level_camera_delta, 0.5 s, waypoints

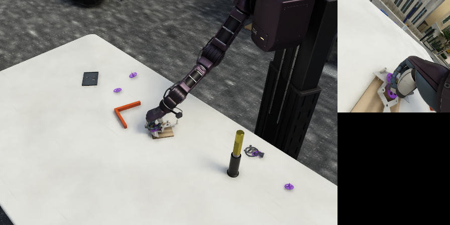R -63 1139 1167, -7 100 -1, -97 -7 -22, 0, tips 14 33 90, 16 45 91, 6 38 52, -8 36 47, -18 35 43. Base. Camera 1164, 0 66 75, 100 -1 0

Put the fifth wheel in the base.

R502501501499500504500t501504498i501495498m500500500r500500500l500500500 B500500500
